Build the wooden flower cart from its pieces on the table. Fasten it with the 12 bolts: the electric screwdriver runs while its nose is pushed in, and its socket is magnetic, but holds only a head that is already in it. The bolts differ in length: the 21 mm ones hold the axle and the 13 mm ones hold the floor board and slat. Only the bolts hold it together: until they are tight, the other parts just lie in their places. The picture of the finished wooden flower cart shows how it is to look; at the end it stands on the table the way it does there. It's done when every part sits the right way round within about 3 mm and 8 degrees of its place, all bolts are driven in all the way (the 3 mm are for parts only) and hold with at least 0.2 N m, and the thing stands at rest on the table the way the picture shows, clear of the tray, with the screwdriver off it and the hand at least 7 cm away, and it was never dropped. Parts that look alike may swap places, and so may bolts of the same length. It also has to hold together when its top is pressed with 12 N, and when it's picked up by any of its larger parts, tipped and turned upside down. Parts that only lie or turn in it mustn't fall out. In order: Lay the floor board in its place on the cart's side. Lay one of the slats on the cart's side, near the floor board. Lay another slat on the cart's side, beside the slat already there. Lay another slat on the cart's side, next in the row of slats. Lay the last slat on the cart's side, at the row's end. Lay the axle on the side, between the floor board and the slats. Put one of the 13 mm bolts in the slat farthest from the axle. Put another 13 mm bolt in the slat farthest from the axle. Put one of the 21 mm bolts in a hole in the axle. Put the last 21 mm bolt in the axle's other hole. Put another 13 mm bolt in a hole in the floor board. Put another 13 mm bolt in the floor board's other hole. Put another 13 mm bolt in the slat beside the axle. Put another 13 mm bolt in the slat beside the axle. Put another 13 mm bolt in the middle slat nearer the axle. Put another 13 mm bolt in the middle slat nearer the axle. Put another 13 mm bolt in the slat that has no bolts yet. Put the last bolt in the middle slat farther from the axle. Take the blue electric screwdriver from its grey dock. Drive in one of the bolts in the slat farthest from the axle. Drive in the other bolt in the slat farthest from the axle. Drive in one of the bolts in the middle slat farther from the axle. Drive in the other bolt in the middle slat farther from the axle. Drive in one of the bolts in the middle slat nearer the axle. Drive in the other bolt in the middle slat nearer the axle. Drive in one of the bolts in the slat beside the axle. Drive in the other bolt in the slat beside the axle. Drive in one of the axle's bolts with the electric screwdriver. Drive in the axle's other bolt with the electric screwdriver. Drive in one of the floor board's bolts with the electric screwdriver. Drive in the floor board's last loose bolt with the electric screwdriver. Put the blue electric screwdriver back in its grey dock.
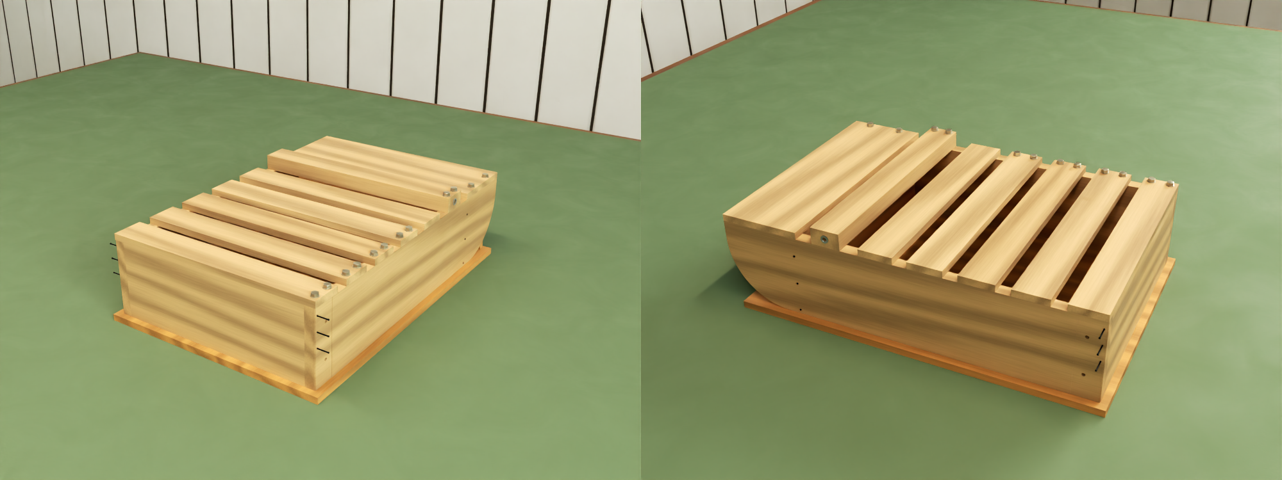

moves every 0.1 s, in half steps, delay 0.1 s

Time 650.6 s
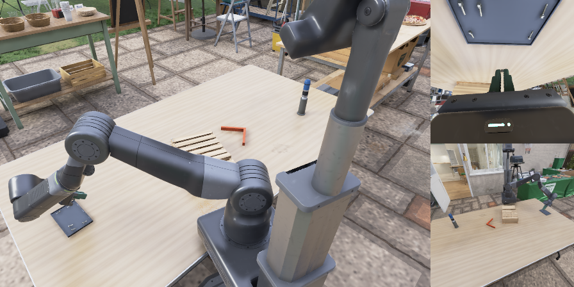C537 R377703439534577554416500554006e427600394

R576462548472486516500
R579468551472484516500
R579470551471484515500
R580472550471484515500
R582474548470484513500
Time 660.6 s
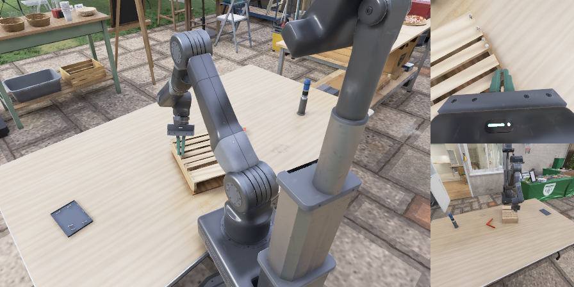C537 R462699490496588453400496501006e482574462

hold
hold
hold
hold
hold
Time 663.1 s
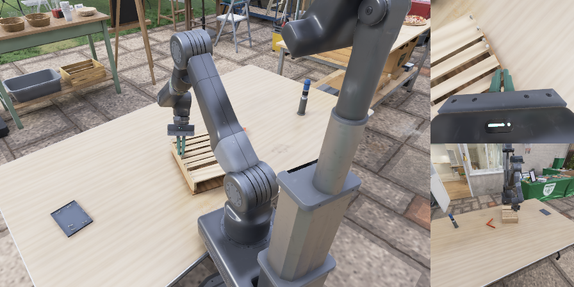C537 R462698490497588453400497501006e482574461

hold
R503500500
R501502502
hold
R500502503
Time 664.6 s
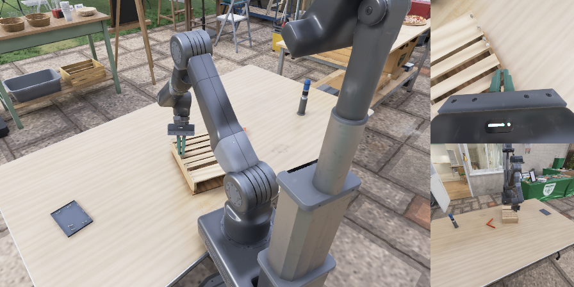C537 R463699491497588453400497501006e482574462

hold
hold
hold
hold
hold
hold
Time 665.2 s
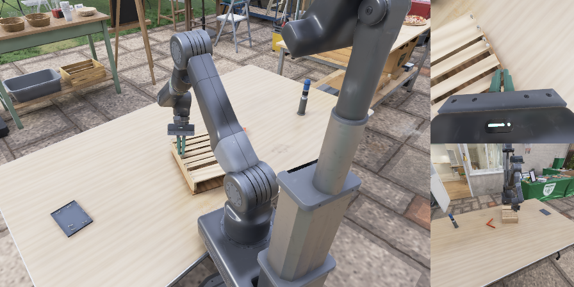C537 R462698491497588453400497501006e482574462

hold
hold
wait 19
R502496499
R503494500
R507496502
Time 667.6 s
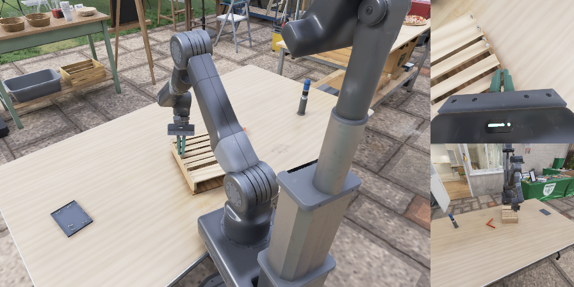C537 R463698491497588453400497501006e482574462

hold
R503502500
R500504500
R500502500
hold
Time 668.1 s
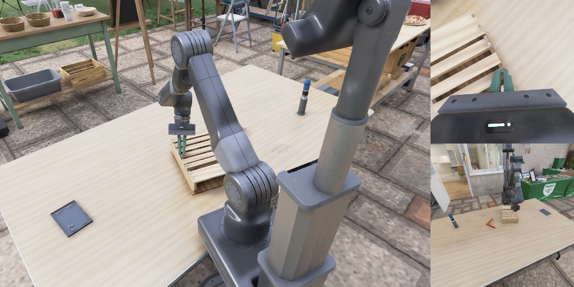C537 R463699491497588453400497501006e482575462

R499498498
R498498497
R498498494
R501500494
R505500496
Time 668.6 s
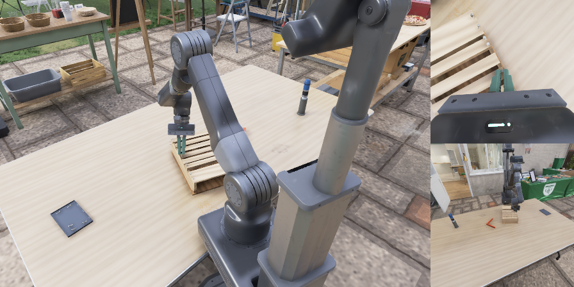C537 R463698491497588453400497501006e482574462

R504498499
R504498502
hold
R503500500
hold
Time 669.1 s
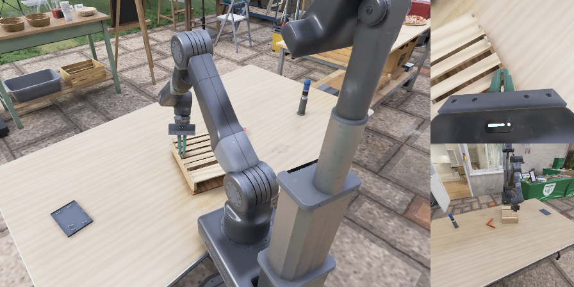C537 R463698491497588453400497501006e482575462

R500498500
R498498501
R497500500
hold
hold
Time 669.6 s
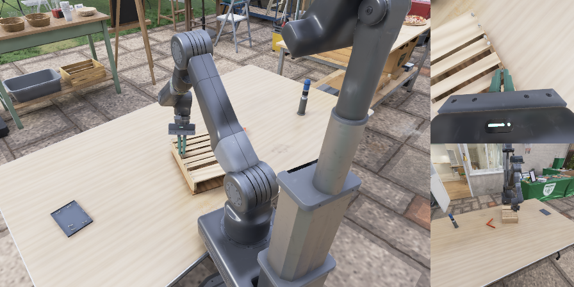C537 R463699492497588453400497501006e482575462

R500500497
R502502499
R503504498
hold
hold
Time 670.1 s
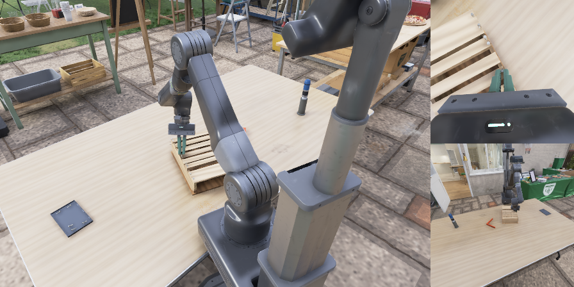C537 R463699492497588453400497501006e482575463

hold
hold
hold
hold
hold
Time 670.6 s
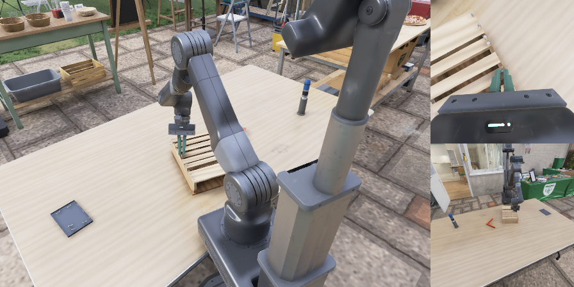C537 R463699492497588453400497501006e482575463

hold
hold
hold
hold
hold
hold
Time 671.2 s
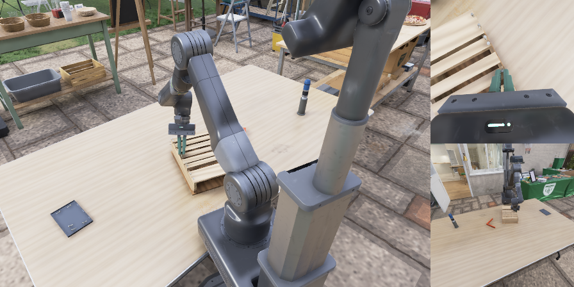C537 R463699492497588453400497501006e482575463

hold
hold
hold
hold
hold
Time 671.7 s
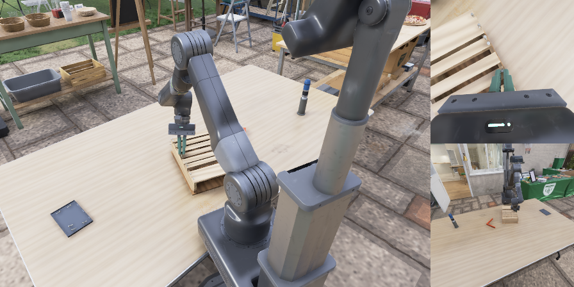C537 R463699492497588453400497501006e482575463

hold
hold
hold
hold
hold
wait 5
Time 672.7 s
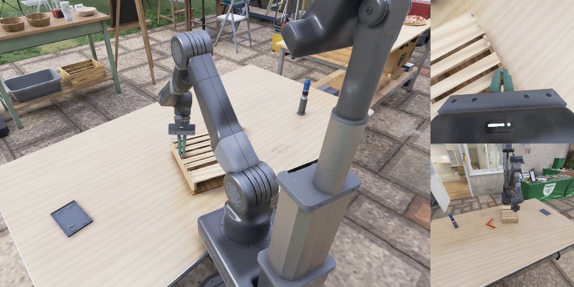C537 R463699492497588453400497501006e482575463

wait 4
R502502499
R502498499
R500496497
R497494492
R497496492
R499502496
R500504497
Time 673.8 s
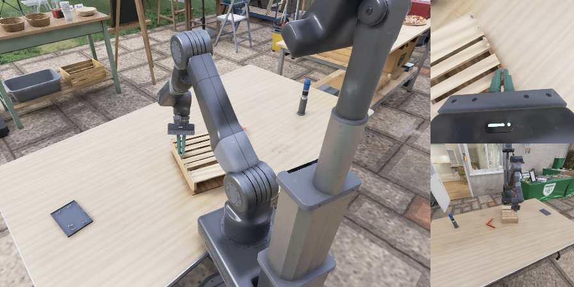C537 R463698491497588453400497501006e482574462

R501502494
hold
R503500498
hold
R503500500
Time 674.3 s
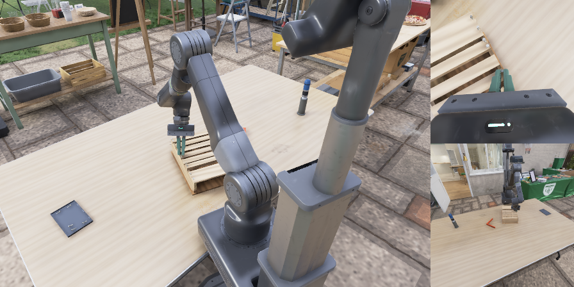C537 R463699490497588453400497501006e482574462

R501500502
R501498502
R501498502
hold
R499500498
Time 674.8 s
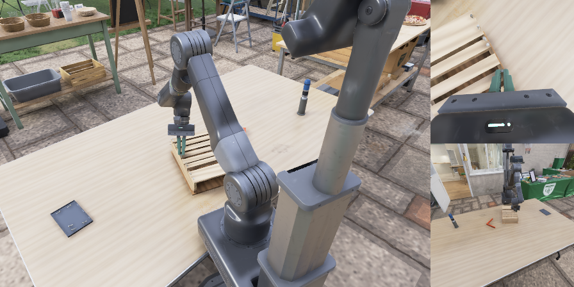C537 R463699491497588453400497501006e482575462

hold
R498498497
R499498496
R501498494
R501500494
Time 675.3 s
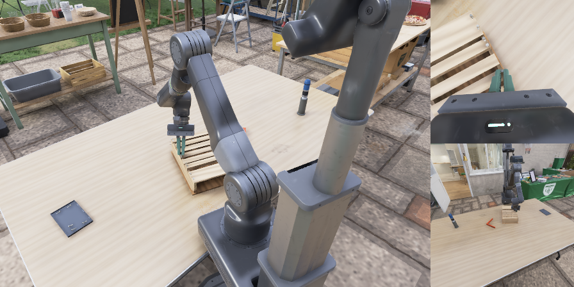C537 R462699490497588453400497500006e481574462

R500500497
R500500500
R501500502
R501502502
R501502502
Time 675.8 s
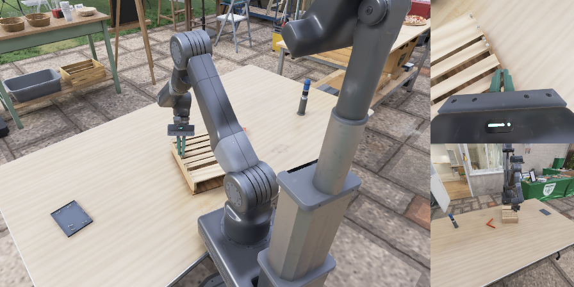C537 R462699491497588453400497501006e481575462

hold
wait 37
R502500499500500500515
R502500499500500500504
hold
hold
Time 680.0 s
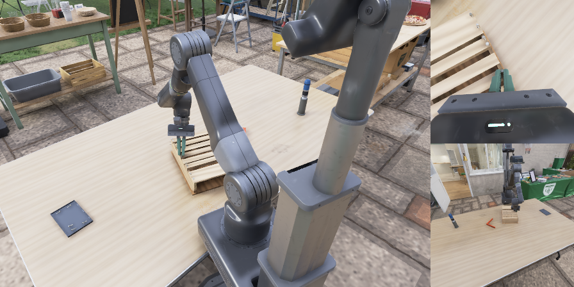C537 R463700491497588453400497501014e481575462

hold
hold
R499494498
R499490498
R495482494503502500500
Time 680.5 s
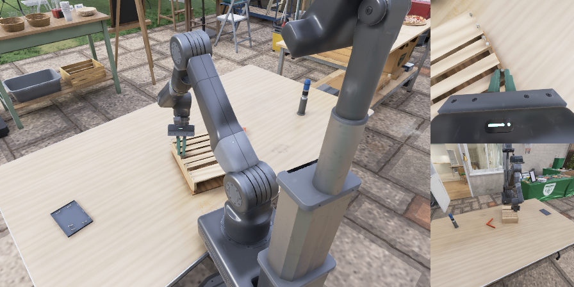C537 R462699491497588453400497501010e481575462

R488474487507504500500
R473468475512506499500
R458464464514508499500
R441466455519512498500
R427470447525514496500
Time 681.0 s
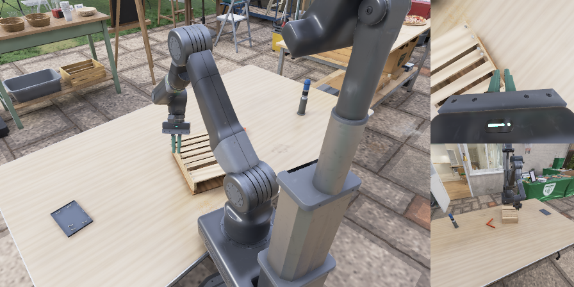C537 R455691485495592462400497506010e481565449

R418478442528516497500
R419486439528516497500
R420494440526516495500
R420496440528516494500
R420498438528518494500
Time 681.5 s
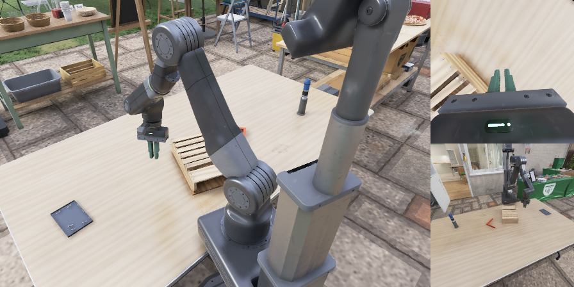C537 R436688471495599484402498518010e475559432

R425502434527518492500
R426506436527516492500
R423506438527516492500
R421508439526518491500
R422512436526518491500
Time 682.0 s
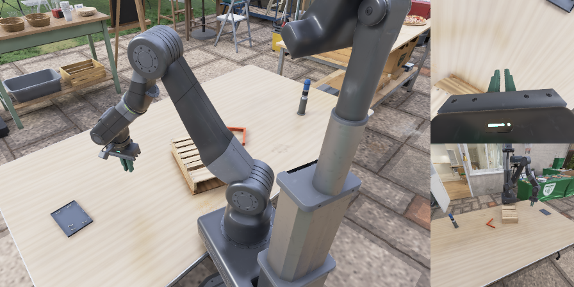C537 R415689454502600509406499533010e464560415

R423514438524516489500
R425514441524516489500
R426516446524516489500
R423516445525516486500
R422520444524516485500
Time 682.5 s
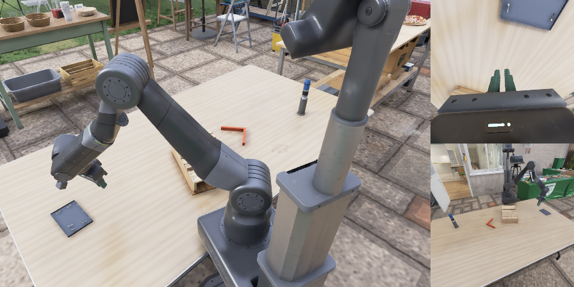C537 R394693437516594531412499547010e447572400

R425524441522516486500
R430530437522516486500
R435536434522516483500
R439540439521514484500
R444542449519514486500
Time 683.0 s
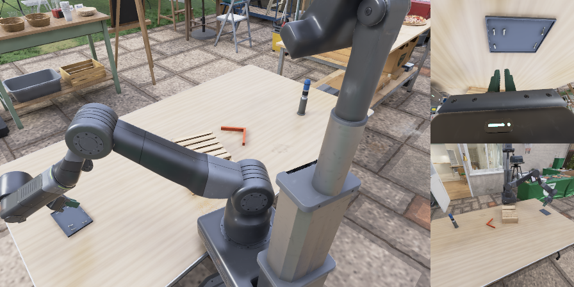C537 R374700421535582546420500560010e428598386

R457540463515512486500
R467536473510508490500
R480528483506504495500
R493520490503502498500
R500510497
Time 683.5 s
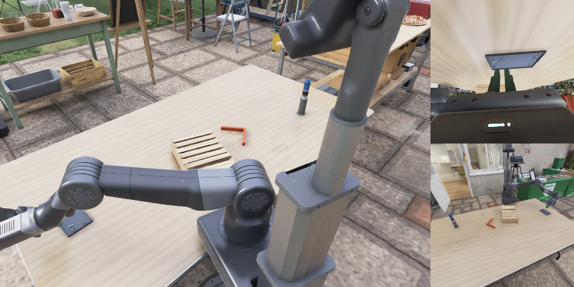C537 R363711410547571552426500567010e418631378

hold
hold
hold
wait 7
R502500499
hold
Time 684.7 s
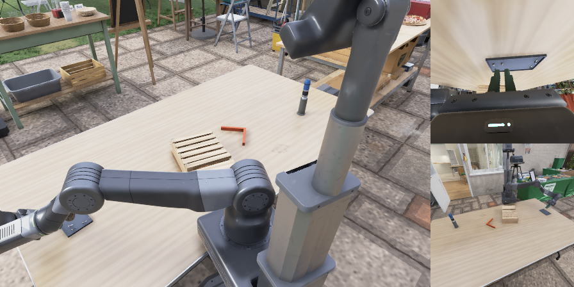C537 R362711410548571552426500567010e418632378

hold
hold
hold
hold
hold
hold
hold
hold
hold
R503498500
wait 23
R505504504
R510512507
R515516514
